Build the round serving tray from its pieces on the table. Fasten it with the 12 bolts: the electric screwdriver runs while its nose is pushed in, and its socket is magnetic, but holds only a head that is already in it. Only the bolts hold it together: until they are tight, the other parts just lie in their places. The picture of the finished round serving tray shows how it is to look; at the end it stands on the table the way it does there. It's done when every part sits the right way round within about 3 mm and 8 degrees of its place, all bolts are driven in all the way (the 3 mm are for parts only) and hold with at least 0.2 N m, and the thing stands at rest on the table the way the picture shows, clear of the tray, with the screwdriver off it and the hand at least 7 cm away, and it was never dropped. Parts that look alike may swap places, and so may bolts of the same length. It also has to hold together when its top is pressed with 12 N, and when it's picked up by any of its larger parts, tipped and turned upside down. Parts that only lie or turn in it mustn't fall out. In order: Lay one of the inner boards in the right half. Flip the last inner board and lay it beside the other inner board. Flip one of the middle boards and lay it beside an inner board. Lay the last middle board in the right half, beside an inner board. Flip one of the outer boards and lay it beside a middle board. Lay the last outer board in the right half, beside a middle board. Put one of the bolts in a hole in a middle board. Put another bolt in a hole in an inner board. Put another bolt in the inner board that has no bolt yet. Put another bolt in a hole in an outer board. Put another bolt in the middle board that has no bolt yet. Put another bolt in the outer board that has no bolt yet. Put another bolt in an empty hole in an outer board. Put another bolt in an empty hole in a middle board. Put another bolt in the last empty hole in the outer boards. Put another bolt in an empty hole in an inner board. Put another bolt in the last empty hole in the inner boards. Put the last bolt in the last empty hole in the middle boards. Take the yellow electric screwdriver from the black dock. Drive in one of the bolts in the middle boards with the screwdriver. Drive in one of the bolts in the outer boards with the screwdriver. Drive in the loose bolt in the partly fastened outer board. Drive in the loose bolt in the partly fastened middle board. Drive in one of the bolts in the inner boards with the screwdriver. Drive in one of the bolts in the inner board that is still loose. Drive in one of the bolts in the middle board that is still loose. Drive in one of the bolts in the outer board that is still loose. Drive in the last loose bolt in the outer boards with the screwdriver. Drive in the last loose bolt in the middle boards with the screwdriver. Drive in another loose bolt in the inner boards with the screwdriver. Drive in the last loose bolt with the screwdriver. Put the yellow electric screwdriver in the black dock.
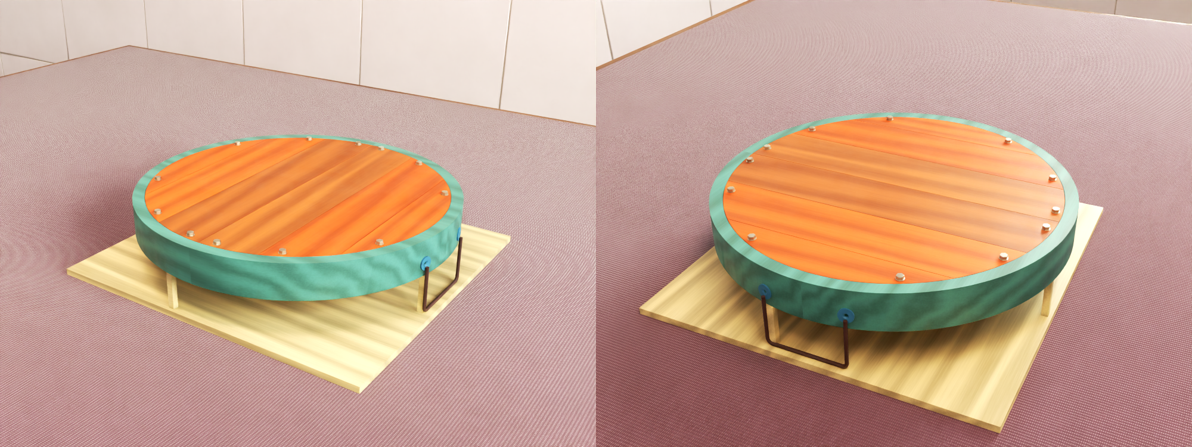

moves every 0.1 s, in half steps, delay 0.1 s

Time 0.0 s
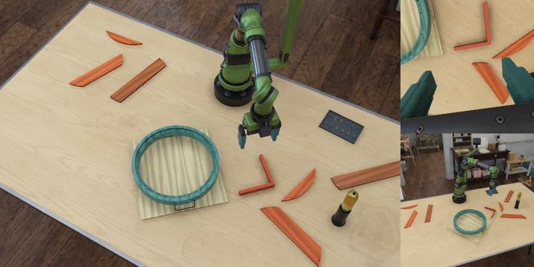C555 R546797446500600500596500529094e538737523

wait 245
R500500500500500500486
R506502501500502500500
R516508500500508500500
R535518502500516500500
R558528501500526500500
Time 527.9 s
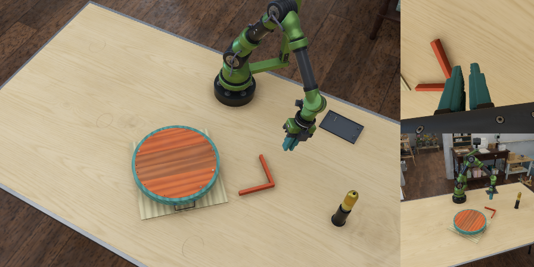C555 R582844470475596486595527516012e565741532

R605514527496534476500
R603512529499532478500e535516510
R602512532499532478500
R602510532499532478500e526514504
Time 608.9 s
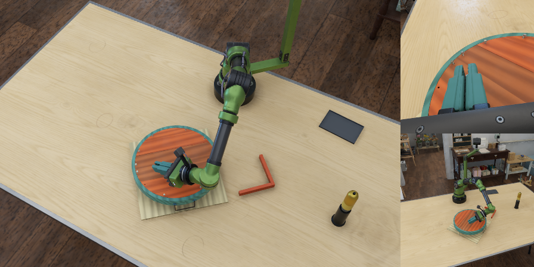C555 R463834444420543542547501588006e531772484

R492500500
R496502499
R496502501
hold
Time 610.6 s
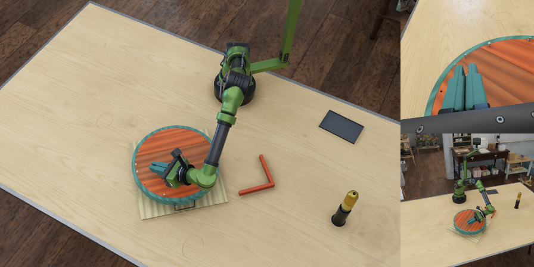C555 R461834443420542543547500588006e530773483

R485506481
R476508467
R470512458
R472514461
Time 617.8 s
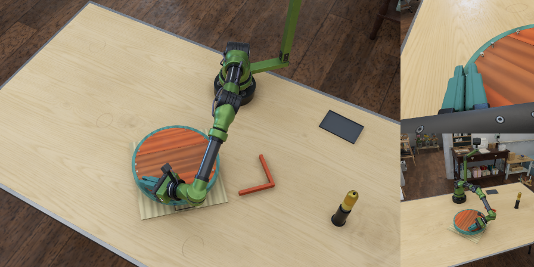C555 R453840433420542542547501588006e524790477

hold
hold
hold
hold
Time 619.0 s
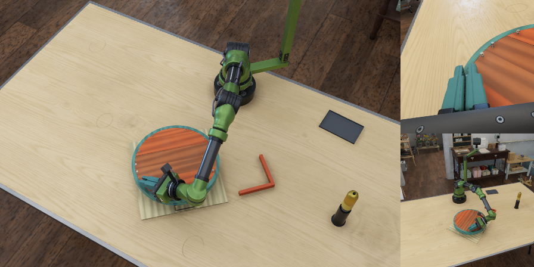C555 R453840433420542542547501588006e524790477

hold
hold
hold
hold
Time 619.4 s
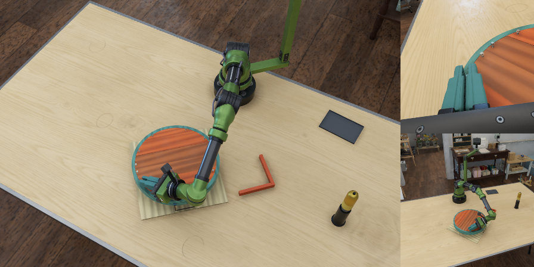C555 R453840433420542542547501588006e524790477

hold
hold
hold
hold
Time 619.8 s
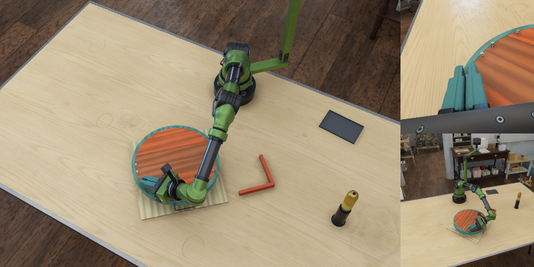C555 R453840433420542542547501588006e524790477

hold
hold
hold
hold
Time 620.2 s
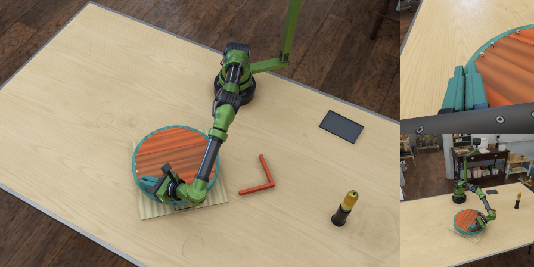C555 R453840433420542542547501588006e524790477

hold
hold
hold
hold
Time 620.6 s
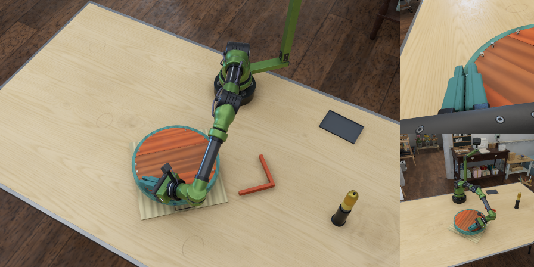C555 R453840433420542542547501588006e524790477

R500502502500500500514
R500502502500500500506
hold
hold
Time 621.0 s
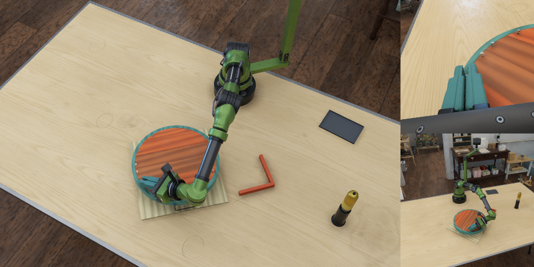C555 R453840433420542542547501589006e524789477

R500500500
hold
R502494500
R504484499
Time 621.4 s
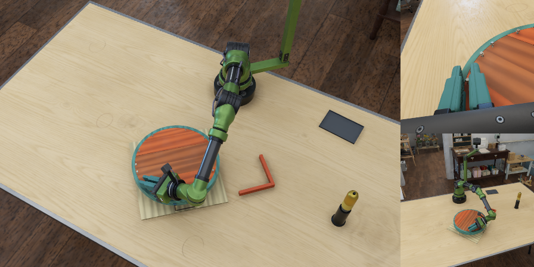C555 R453840433420542542547501588012e524790477

R513476495493504497540
R529478493483510496540
R552482492470518493540
R571482489458526489540
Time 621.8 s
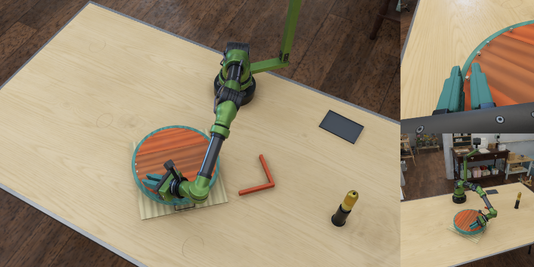C555 R458836432423548542551507586022e525787478

R585484486449532485540
R593488486449538483527
R598492487451544483500
R598496489455546482500
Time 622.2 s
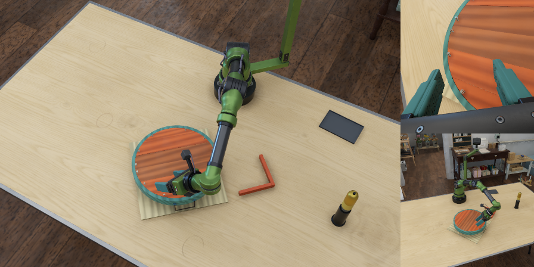C555 R476833430440570538572527564070e528778481

R599498491457548481500
R600496489459550481500
R602494487462552480500
R602494489468554477500
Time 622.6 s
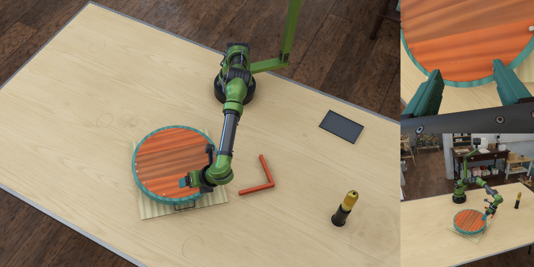C555 R498832428463588530592530524070e531770485

R602492489474556475500e496476517
R600492489478558474500
R600490487479558472500
R602490487479558472500
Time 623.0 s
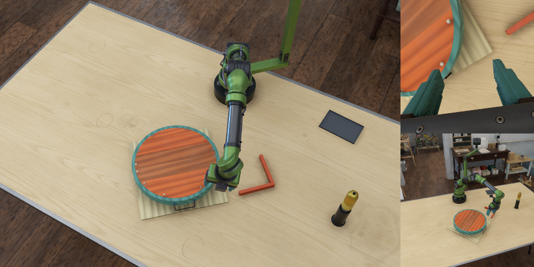C555 R519831425491597522597513480070e531764489

R604488486483560471500
R606488488489560470500
R604488486494558466500
R603486484500558463500
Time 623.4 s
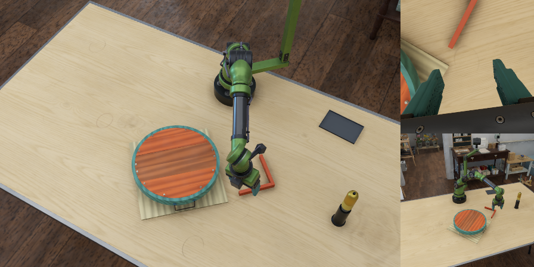C555 R542828423519598509579490440070e532759493

R599484485504556462500
R600484487505556462500
R600484489509554461500
R600482489515550458500
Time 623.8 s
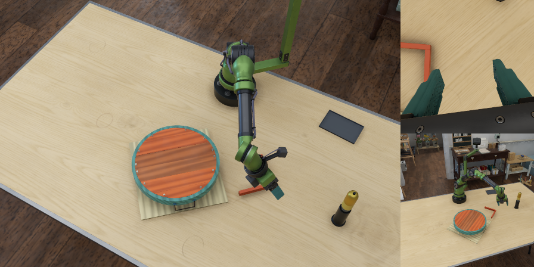C555 R566825419550586497538474411070e535755496

R600482487519546457500
R598480487523544456500
R598480489524544453500
R596482488524544453500
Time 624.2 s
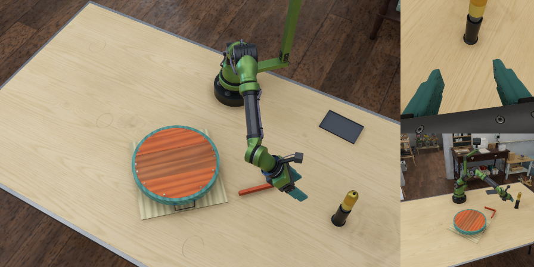C555 R585821417571570490504482402070e536755496

R593490486521538458500
R587504484516526470500
R574512485510516481500
R550514486
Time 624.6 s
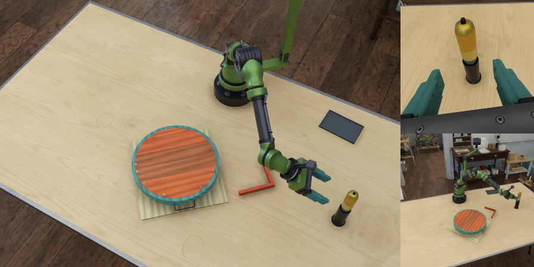C555 R606820414584551480477499403070e540758494

R527512492
hold
hold
R500500500
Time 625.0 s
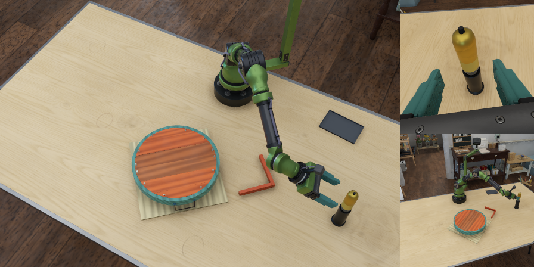C555 R609822413584550479476500403070e542760493

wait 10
R500500500500500500486
R505504497
R515510494
R531518491
R544528488
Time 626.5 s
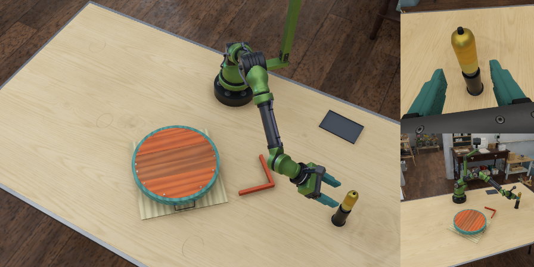C555 R610823412584550479476500403056e543761492

R552532486
R552534486
R542528488
R531518493
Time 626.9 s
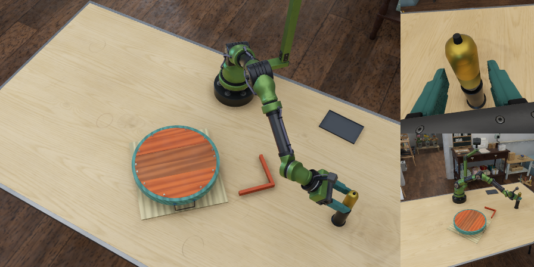C555 R622830409584550479476500403056e550769487

R521510495
R515508494
R510506498
R506504499
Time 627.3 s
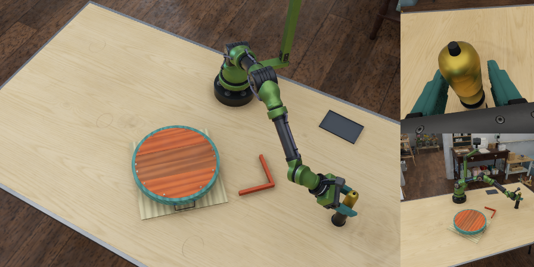C555 R626832408584550479476500403056e551771486

R502500500
R500500500500500500460
R500498500500500500460
R500498500500500500460
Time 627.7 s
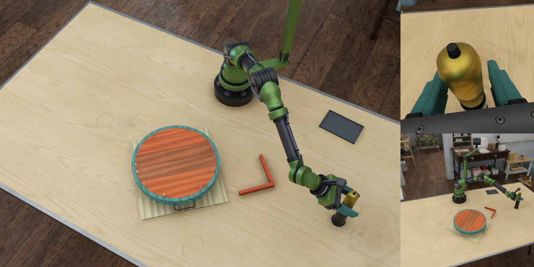C555 R627833408584550479476500403056e552772486

R500500500500500500460
R500500500500500500460
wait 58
R500496500
R500486500
R500464500
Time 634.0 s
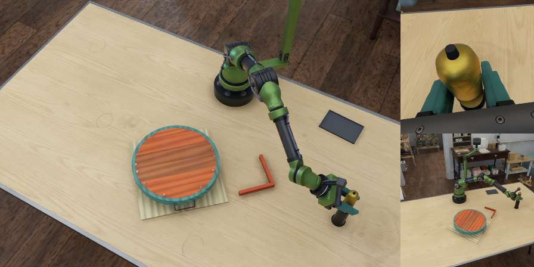C555 R627832408584550479476500403040e552772486

R500434500
R498414500
R500404502
R495412503500502500500
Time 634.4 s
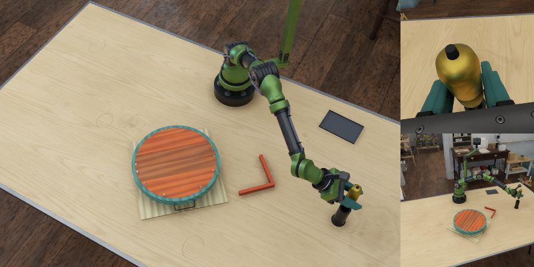C555 R626818408584550479476500403040e552765490

R479436509
R454462513500506500500
R429484521500510500500
R414494526500512500500
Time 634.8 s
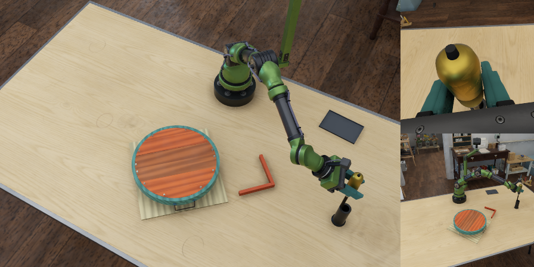C555 R622807410583550477473500404040e550759495

R404502529500512500500
R402502529500512500500
R404502531500512500500
R406502530500512500500
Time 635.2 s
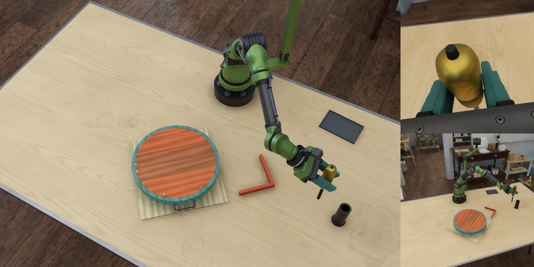C555 R600806416580550468463499407040e539747506

R406502530502512500500
R406502530502512501500
R406502530500512502500
R404502529500512500500
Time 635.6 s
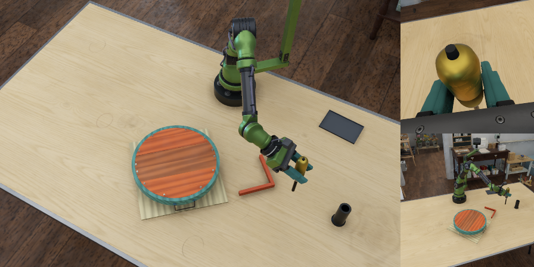C555 R582807422577550462456500410040e534742513

R402502529500512500500
R402502529500512500500
R402504529502512500500
R404504529502512500500
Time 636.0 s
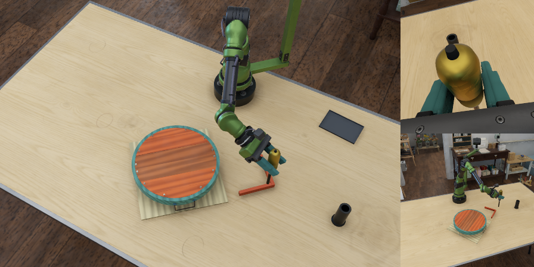C555 R562807428573550454448499415040e529739520

R406506528500512500500
R405504526500512500500
R404506529500512500500
R404504531500514500500
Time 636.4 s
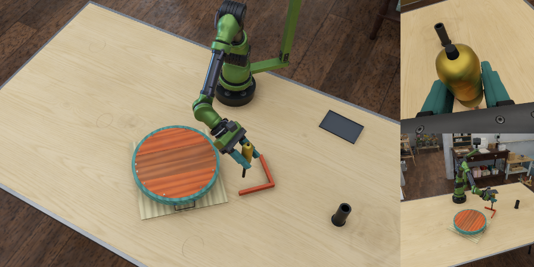C555 R541808434569550448440500420040e526737524

R411502531500512500500
R422500526500510500500
R443500519
R465500510500504500500
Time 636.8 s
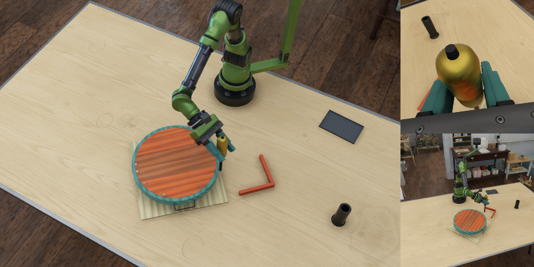C555 R522809440564550442433500426040e522737527

hold
R496498501
hold
hold
hold
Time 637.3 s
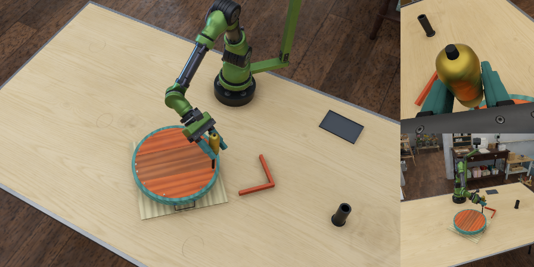C555 R518809441563550441432500427040e521737527

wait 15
R500506500
R500514500
R500518500
R500514500
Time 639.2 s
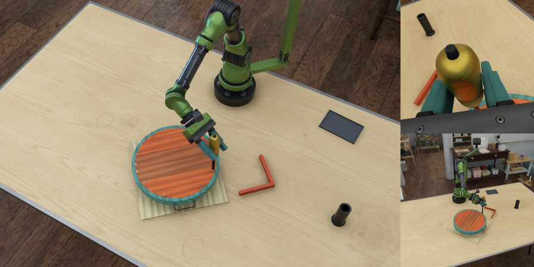C555 R518811441563550441432500427040e520738526

R500510500
R500506500
R500506502
R500508502
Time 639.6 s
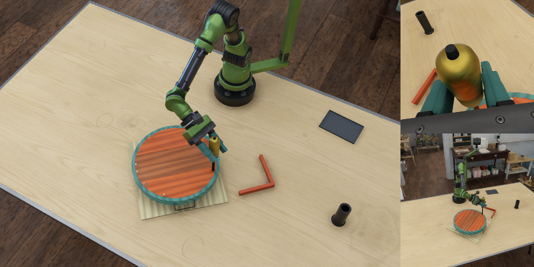C555 R518813441563550441432500427040e520738525

R500508500
R500510500
R500510500
hold
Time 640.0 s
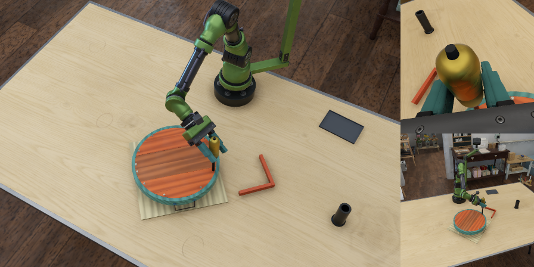C555 R518814442563550441432500427040e519738525

R500510500
hold
R500510500500500502500
R500508498
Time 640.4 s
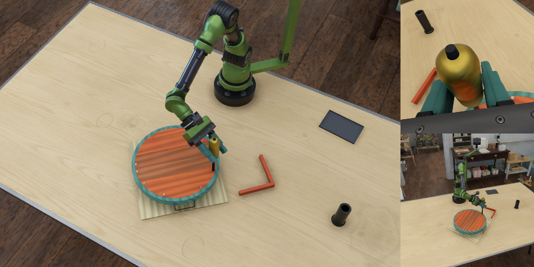C555 R518814442563550441432500427040e519739524

hold
hold
hold
R500508500
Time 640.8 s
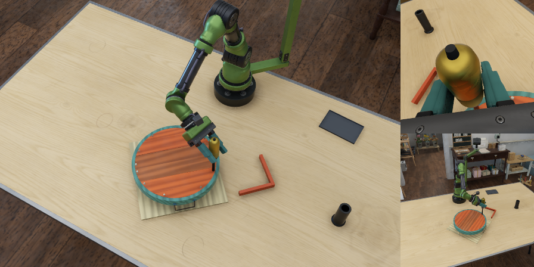C555 R518815441563550441432501427040e519739524

hold
hold
R500510500
hold
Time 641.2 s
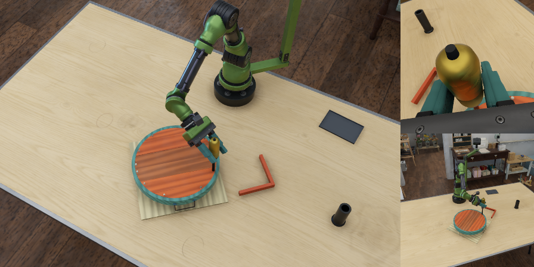C555 R518815441563551441432501427040e519739524

hold
hold
hold
hold
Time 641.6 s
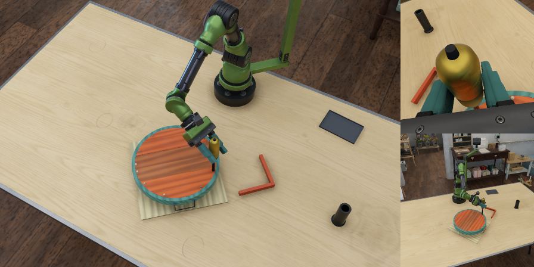C555 R518815441563551441432501427040e519739524

hold
R500510500
hold
hold
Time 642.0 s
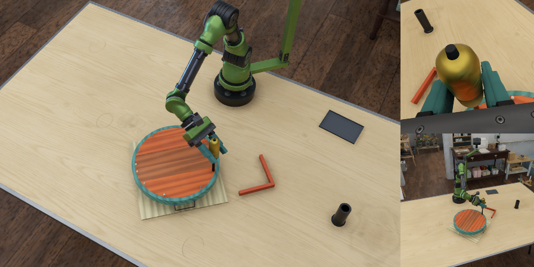C555 R518815441563551441432501427040e519739524

hold
hold
R498508500
hold
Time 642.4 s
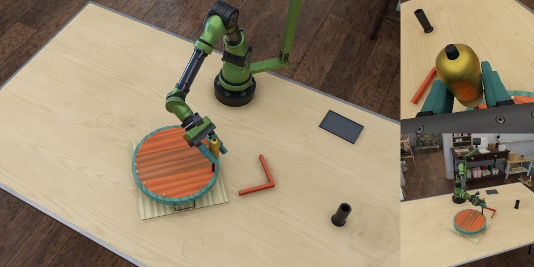C555 R518815441563551441432501427040e519739524

hold
R500508500
hold
hold
